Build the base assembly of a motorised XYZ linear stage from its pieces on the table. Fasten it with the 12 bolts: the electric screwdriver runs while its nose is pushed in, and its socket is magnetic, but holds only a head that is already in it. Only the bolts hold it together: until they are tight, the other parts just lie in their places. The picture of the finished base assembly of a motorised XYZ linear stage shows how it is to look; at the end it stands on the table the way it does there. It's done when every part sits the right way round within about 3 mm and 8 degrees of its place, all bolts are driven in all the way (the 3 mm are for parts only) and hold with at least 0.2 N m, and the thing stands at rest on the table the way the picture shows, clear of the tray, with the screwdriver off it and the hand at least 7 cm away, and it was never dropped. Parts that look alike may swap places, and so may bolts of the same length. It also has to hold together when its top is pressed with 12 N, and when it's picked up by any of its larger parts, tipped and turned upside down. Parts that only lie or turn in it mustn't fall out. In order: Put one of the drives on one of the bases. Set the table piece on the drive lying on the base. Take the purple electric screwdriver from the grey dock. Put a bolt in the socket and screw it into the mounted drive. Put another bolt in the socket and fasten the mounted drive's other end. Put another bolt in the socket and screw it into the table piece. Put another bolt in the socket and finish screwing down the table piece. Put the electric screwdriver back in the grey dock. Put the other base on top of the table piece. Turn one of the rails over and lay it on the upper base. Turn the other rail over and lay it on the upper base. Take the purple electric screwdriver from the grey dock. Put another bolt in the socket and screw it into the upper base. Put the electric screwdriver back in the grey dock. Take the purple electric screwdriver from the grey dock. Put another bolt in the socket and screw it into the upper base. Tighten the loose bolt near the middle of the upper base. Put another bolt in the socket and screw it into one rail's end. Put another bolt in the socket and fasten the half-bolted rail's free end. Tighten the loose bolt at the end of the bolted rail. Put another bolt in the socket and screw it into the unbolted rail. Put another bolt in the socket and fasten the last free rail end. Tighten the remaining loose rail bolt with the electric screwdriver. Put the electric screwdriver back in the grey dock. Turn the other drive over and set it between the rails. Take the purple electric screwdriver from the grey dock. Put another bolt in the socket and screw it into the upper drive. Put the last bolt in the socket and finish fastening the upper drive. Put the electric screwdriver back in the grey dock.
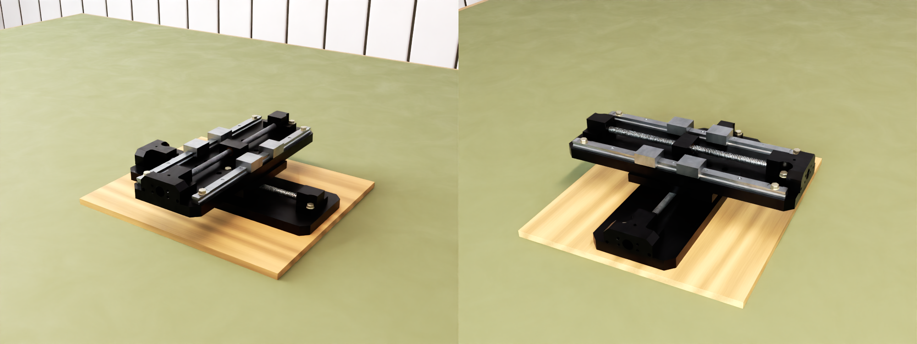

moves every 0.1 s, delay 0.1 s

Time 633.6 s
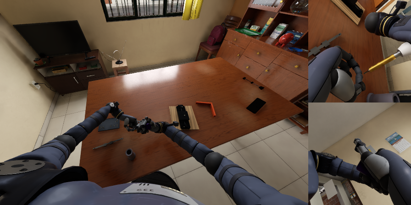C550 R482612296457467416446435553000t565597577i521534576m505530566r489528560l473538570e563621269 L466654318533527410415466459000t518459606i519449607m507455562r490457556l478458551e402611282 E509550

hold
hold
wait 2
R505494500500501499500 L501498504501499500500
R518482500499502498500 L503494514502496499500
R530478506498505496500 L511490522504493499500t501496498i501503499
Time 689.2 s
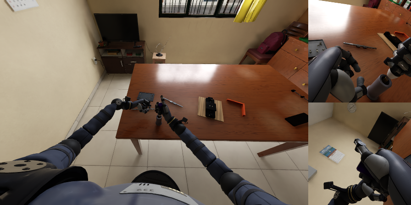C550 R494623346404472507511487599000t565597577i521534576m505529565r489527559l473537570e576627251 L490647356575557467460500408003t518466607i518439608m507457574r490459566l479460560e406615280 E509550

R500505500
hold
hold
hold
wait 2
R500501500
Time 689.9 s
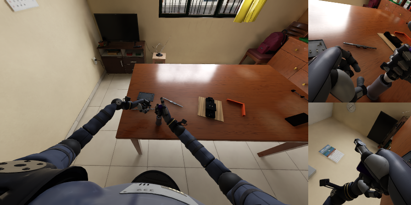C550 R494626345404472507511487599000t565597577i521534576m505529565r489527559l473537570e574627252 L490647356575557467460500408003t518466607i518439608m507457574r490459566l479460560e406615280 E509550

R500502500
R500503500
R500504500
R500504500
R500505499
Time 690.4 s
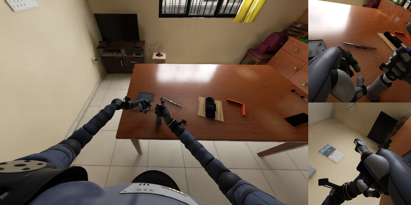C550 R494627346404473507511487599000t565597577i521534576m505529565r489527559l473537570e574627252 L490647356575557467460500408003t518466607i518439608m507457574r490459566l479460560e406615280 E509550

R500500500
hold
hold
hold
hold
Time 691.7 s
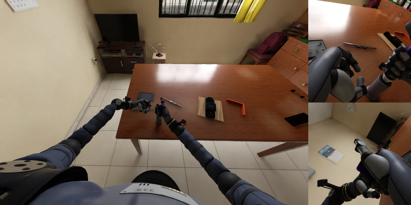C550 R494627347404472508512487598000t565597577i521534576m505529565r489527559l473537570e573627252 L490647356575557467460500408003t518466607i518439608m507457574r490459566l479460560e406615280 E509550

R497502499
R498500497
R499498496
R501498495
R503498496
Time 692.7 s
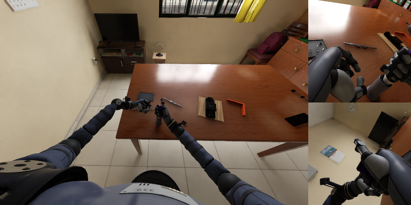C550 R494627345405471507511487598000t565597577i521534576m505529565r489527559l473537570e574628251 L490647356575557467460500408003t518466607i518439608m507457574r490459566l479460560e406615280 E509550

R503500504
R501500505
R500500504
R500501502
R500501499
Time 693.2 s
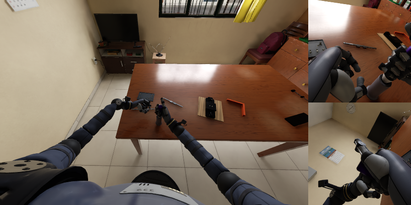C550 R494627346405470507512488599000t565597577i521534576m505529565r489527559l473537570e573627252 L490647356575557467460500408003t518466607i518439608m507457574r490459566l479460560e406615280 E509550

R500501498
R500500498
hold
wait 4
R500501500
R500502500
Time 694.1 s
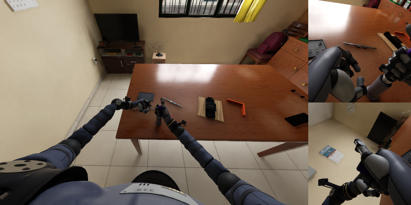C550 R494628345405471507511487599000t565597577i521534576m505529564r489527559l473537570e573628251 L490647356575557467460500408003t518466607i518439608m507457574r490459566l479460560e406615280 E509550

R500504500
R500505499
R501504499
hold
hold
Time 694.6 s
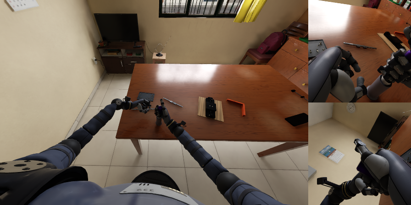C550 R494629345405471507511487598000t565597577i521534576m505529564r489527559l473537570e572628252 L490647356575557467460500408003t518466607i518439608m507457574r490459566l479460560e406615280 E509550

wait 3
Rr500502496
Ri501504501m500505504r500505505l499503500
Ri501516510m500517521r500516521l499509505
Ri501522513m500527528r499528530l498514508
Ri501523510m500528524
Rt498500502i501517505m500521513r499519513l499507502
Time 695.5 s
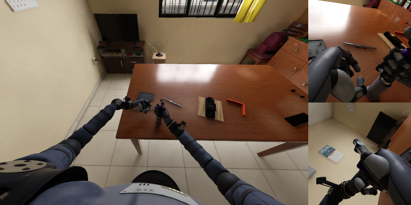C550 R494630345404472508511487599000t566595578i522547587m505543584r489540579l472546576e573628252 L490647356575557467460500408003t518466607i518439608m507457574r490459566l479460560e406615280 E509550

R499500501i501511503m500510507r499510506l499506503
R499500502500500501500t498501501i501526510m500520513r499518513l498520511
Rt497501501i501526510l498516511
Rr500512507l499510506
Rt499500500i500503504m500509504r500508504l499503503
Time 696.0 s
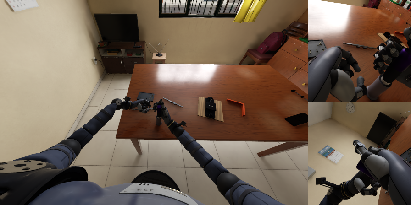C550 R494630345404472508512487598000t564596580i523580601m505575607r487570602l469566588e572628251 L490647356575557467460500408003t518466607i518439608m507457574r490459566l479460560e406615280 E509550

Rt501500499i500495502
hold
Ri500497500
R500500500r500501500l500499500
R505501504499500496500
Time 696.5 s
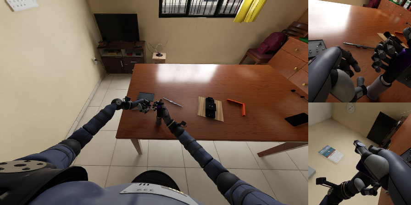C550 R494630345405471508512487598000t564596580i523581605m505584611r487578606l468569591e572628252 L490647356575557467460500408003t518466607i518439608m507457574r490459566l479460560e406615280 E509550

R512503508497500490500
R517504511496499487500
R520505512496499487500
R526504508497500490500
R533504503498500493500
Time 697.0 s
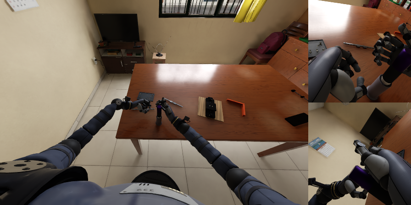C550 R500632350401488508509490599000t564596580i523581605m505584611r487579606l468568591e583623256 L490647356575557467460500408003t518466607i518439608m507457574r490459566l479460560e406615280 E509550

R538502499499500496500
R540502497
R538501497
R533502497
R524501498
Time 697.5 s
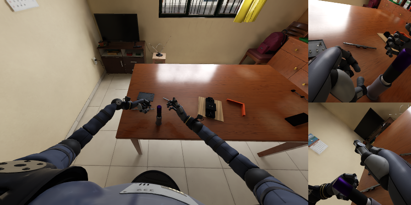C550 R520634350400495508509492599000t564596580i523581605m505584611r487579606l468568591e597617254 L490647356575557467460500408003t518466607i518439608m507457574r490459566l479460560e406615280 E509550

R515501498
R507500499
R502500500
hold
hold
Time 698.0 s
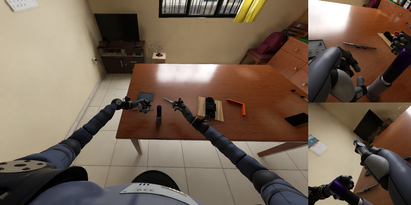C550 R527634349400495508509492599000t564596580i523581605m505584611r487579606l468568591e600615252 L490647356575557467460500408003t518466607i518439608m507457574r490459566l479460560e406615280 E509550

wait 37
R502501499 L500498500
R515508498 L500485500
R531516496e504498495 L500469500
R537518496 L501459500
R533516495 L502458500
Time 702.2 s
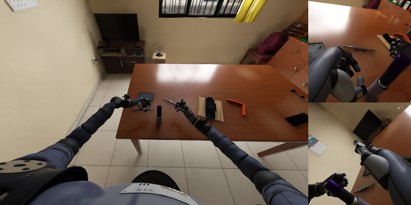C550 R534638348400495508509492599000t564596580i523581605m505584611r487579606l468568591e602615251 L490641356575557467460500408003t518466607i518439608m507457574r490459566l479460560e404614281 E509550

R523511496 L501458501
R514507498 L500459501
R506503499 L499464500
L499470499
L499477499
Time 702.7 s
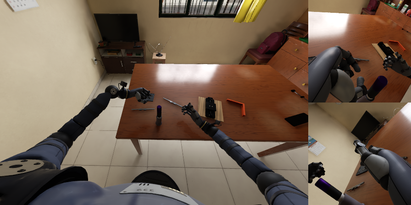C550 R545643347400495508509492599000t564596580i523581605m505584611r487579606l468568591e603614251 L490620356575557467460500408003t518466607i518439608m507457574r490459566l479460560e399607285 E509550

L500485499
L500493500
hold
hold
L500500500
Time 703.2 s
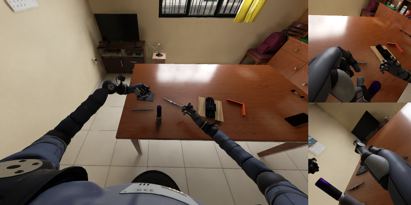C550 R545643347400495508508492599000t564596580i523581605m505584611r487579606l468568591e603614251 L490612356575557467460500408003t518466607i518439608m507457574r490459566l479460560e398605287 E509550

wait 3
B500500498
R503500499 L503500500 B500500493
R508500497500501500500 L508500500500502500500 B500500485
R513500495500503500500 L514500500500503500500 B500500477
R515500493500504500500 L517500500500503500500 B500500470
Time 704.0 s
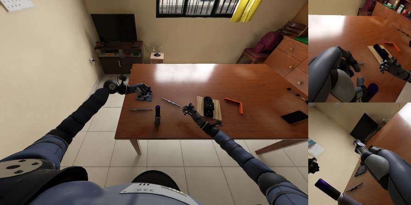C550 R547643346401495509510492599000t564596580i523581605m505584611r487579606l468568591e604613251 L492613356575557465458500409003t518466607i518439608m507457574r490459566l479460560e399605287 E509550

R516500493500503500500 L517499500500503500500 B500500463
R515500493500503500500 L516499500500503500500 B500500456
R514499493500503500500 L515500500500503500500 B500500450
R513500493500503500500 L515500500500503500500 B500500444
R512500493500503500500 L514500499500503500500 B500500439
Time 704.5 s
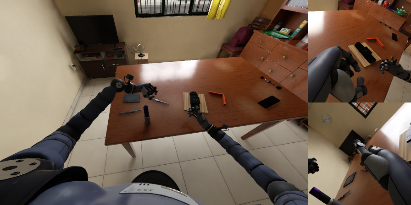C550 R554643343401495515515492599000t564596580i523581605m505584611r487579606l468568591e607612244 L500613356573556461453500411003t518466607i518439608m507457574r490459566l479460560e405606292 E509550

R511500494500503500500 L514499499500503500500 B500500434
R511500494500503500500 L512500499 B500500429
R510500494 L511500499501502501500 B500500425
R508500494500502500500 L510500499501502501500 B500500422
R507499496 L509499499500502500500 B500500419
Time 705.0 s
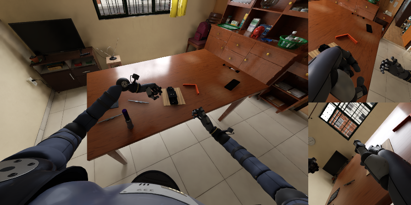C550 R560643340402496520520492598000t564596580i523581605m505584611r487579606l468568591e609611242 L507612356570557458449500414003t518466607i518439608m507457574r490459566l479460560e408607293 E509550

R506499496500501501500 L507500499 B500500417
R505500496500501501500 L506500499500501500500 B500500415
R504501497500501500500 L504500499500501500500 B500500415
L502499499 B500500415
L501499500 B500500415
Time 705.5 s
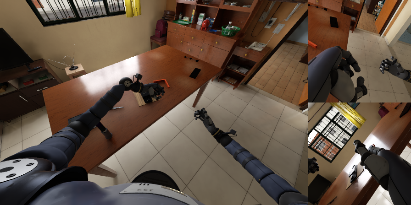C550 R563643338403495522522492597000t564596580i523581605m505584611r487579606l468568591e610611240 L510613355569557456447499415003t518466607i518439608m507457574r490459566l479460560e411607294 E509550

B500500416
R499499500 L499500500 B500500418
R497499501 L496500500 B500500421
R495499502 L494500500500499500500 B500500424
R494500503500499500500 L493499500500498500500 B500500428
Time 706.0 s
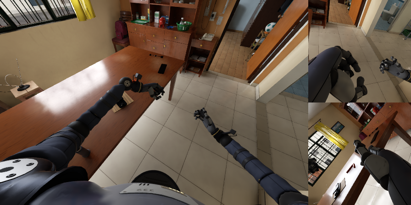C550 R562643339403495522522492597000t564596580i523581605m505584611r487579606l468568591e610611240 L509613356570557456447499415003t518466607i518439608m507457574r490459566l479460560e411607295 E509550

R493500504500498500500 L492500501500498500500 B500500433
R492500505500498500500 L490500501500498500500 B500500438
R491500505500498500500 L489500500500498500500 B500500443
R490499505500498500500 L488500500500498500500 B500500449
R489499505500497500500 L487500500500498500500 B500500455
